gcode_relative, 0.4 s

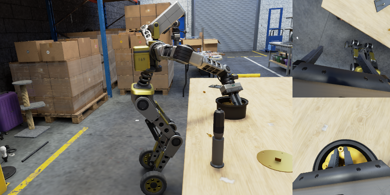R 419 -534 71, 21 -56 -80, -94 -34 -1, 17. L 261 372 323, 0 0 -100, -1 -100 0, 110. Base. Camera -110 -1609 467, 4 96 -28, 100 -5 -6

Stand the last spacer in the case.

T1 G91 G1 X0.0 Y0.0 Z0.0 A0.0 B0.0 C0.0 S29.1
